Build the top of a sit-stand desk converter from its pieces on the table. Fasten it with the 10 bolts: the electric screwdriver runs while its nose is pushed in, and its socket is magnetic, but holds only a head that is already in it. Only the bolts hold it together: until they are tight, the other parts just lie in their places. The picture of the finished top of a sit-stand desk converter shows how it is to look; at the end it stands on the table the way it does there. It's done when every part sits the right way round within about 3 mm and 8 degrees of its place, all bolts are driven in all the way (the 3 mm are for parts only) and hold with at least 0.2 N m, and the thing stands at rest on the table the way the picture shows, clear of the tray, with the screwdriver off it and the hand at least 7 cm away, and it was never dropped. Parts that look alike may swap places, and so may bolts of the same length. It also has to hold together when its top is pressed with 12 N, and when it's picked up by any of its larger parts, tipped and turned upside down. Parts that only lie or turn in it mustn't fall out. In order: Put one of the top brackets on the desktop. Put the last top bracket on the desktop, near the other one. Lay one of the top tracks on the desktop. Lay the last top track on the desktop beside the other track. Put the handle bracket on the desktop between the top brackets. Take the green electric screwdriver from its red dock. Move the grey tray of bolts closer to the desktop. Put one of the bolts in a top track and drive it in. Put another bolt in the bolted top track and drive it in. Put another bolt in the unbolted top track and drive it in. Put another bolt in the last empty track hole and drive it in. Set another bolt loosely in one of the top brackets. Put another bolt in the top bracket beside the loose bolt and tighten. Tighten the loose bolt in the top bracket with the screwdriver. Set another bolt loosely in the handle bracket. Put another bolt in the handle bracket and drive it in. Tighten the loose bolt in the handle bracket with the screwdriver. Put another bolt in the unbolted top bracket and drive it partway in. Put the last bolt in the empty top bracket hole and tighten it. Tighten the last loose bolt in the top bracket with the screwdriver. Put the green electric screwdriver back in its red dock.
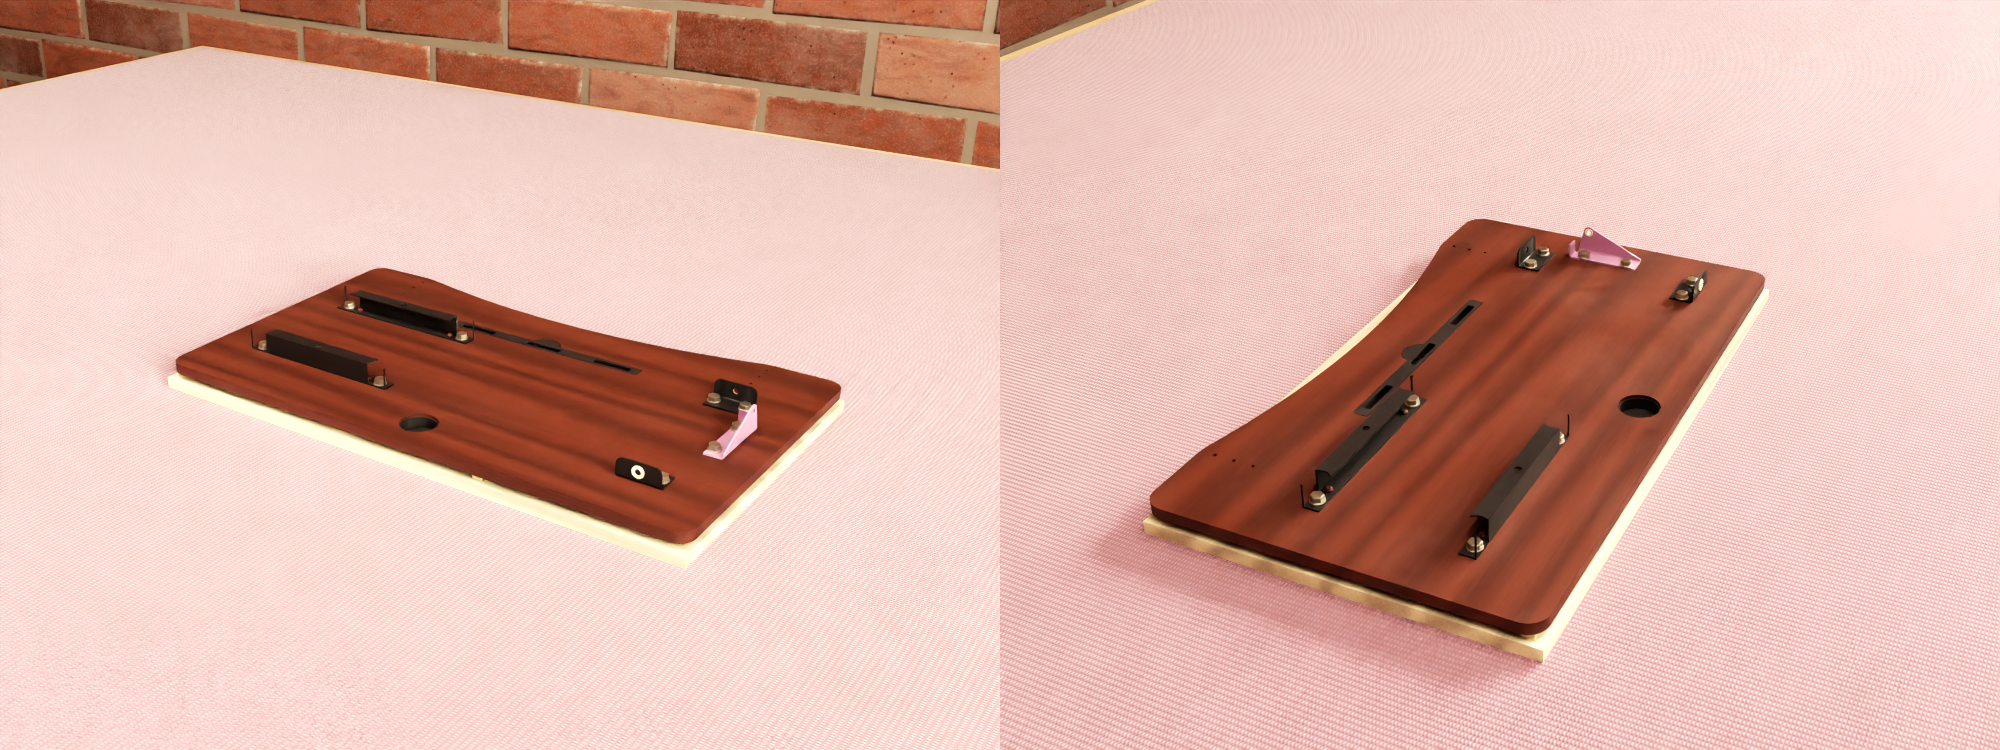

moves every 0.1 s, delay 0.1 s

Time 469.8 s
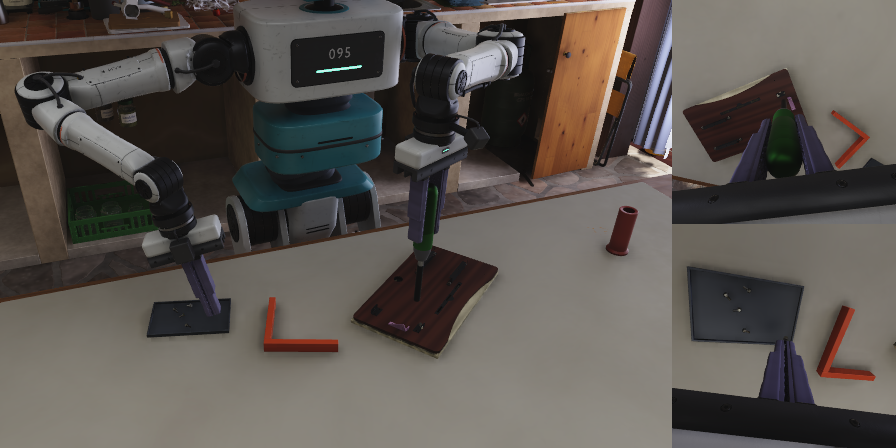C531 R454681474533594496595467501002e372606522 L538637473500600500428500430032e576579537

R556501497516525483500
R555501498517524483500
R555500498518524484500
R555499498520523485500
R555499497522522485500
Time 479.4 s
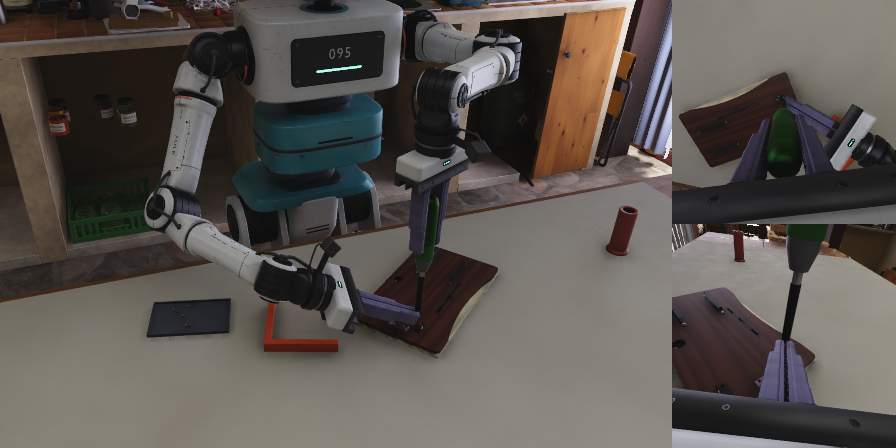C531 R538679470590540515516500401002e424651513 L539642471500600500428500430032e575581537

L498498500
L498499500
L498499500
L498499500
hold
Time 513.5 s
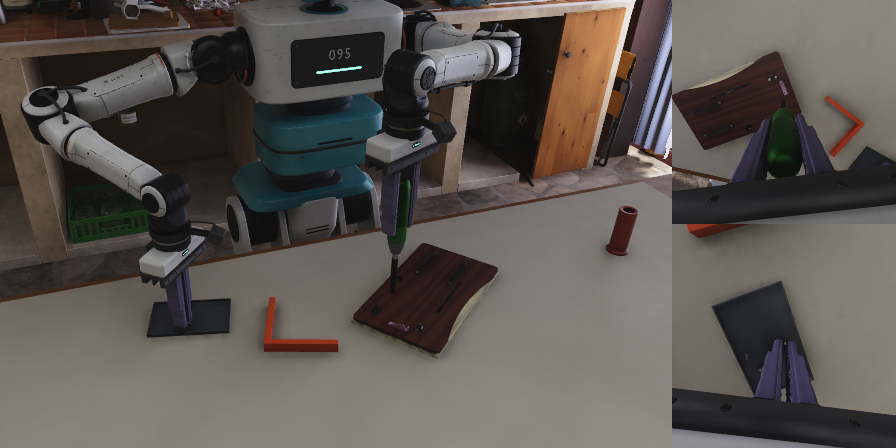C531 R432689477500600500465500406006e373606520 L528638478500600500428500430032e574579537

R506499503500476500500
R506501502500477500500
R505503502500480500500
R502504501500486500500
R501504501500493500500
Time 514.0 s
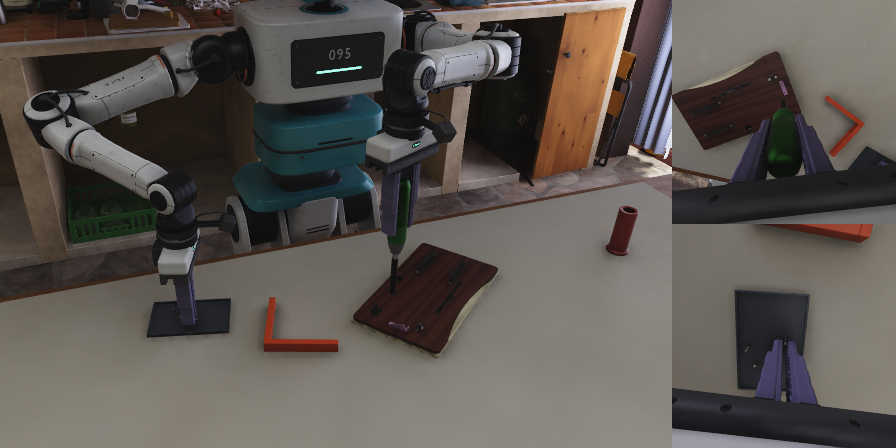C531 R435689478500600500508500400006e374608519 L528638478500600500428500430032e574579537

R501503501
R500503500
hold
R500501500500500500504
hold
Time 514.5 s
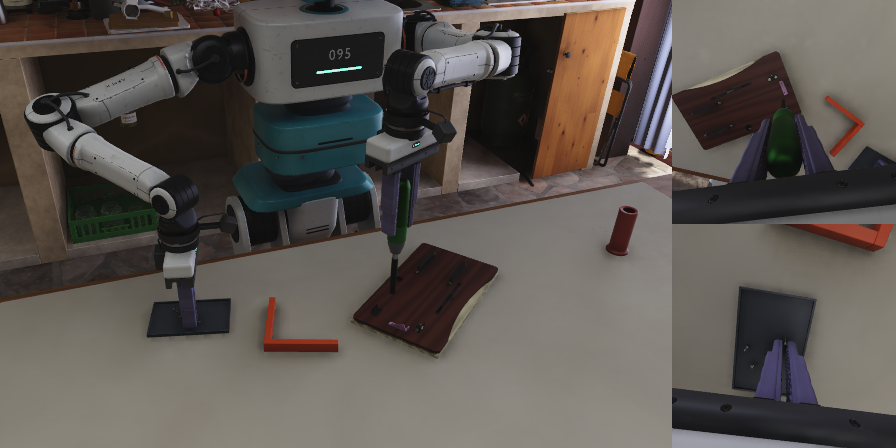C531 R435691478500600500512500401006e374609519 L528638478500600500428500430032e574579537

hold
hold
hold
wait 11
R500499500
R500497501
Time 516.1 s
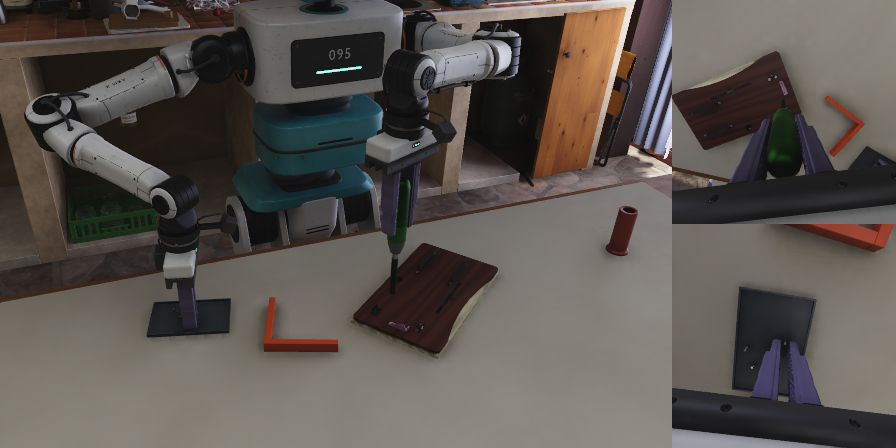C531 R435691478500600500512500401010e374609519 L528638478500600500428500430032e574579537

R500494500500501500500
R500492500500503500503
R501491500500510500500
R501491500500518499500
R501492500500527499496
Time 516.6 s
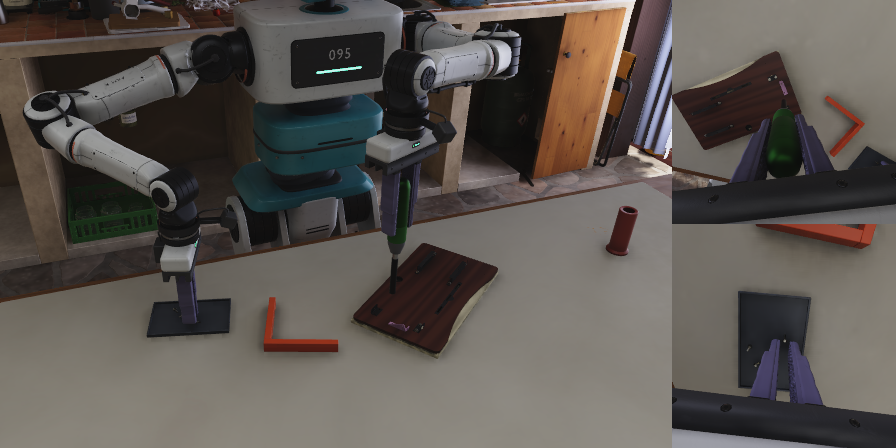C531 R436687478500600500501500400013e374608519 L528638478500600500428500430032e574579537

R502495501501534499500
R503497501501539498500
R503498501501541498500
R503499501502542498500
R503499500502542498500
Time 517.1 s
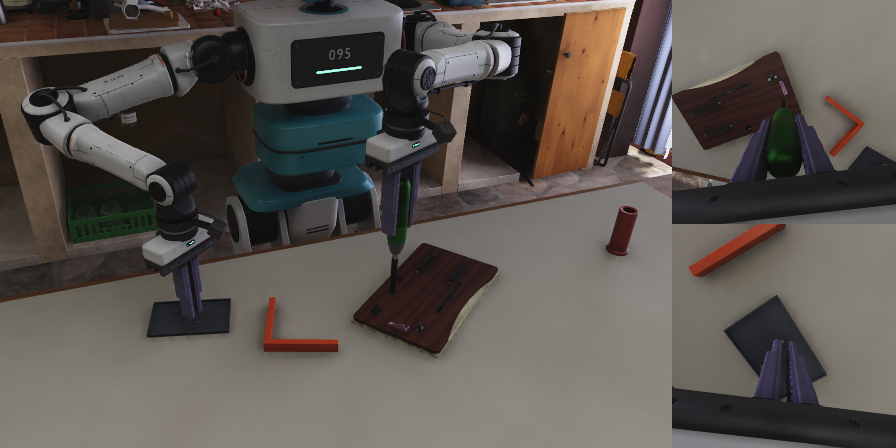C531 R437685478503600500436502423007e373606520 L528638478500600500428500430032e574579537

R503498500502542499500
R503498501503542499500
R503498501503542498500
R503498500503542498500
R503498500503542499500
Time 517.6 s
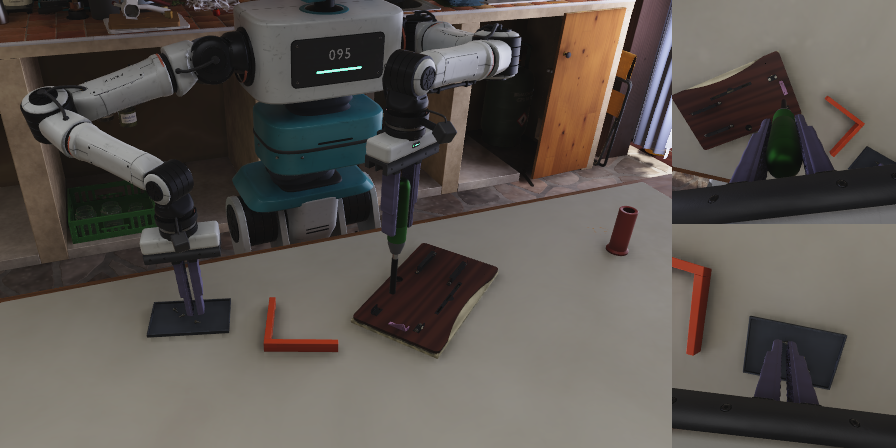C531 R438684478507600501400507494007e373606520 L528638478500600500428500430032e574579537

R503498501504543499500
R503498501504542499500
R503498500504542499500
R503498500505542499500
R503498501505542499500
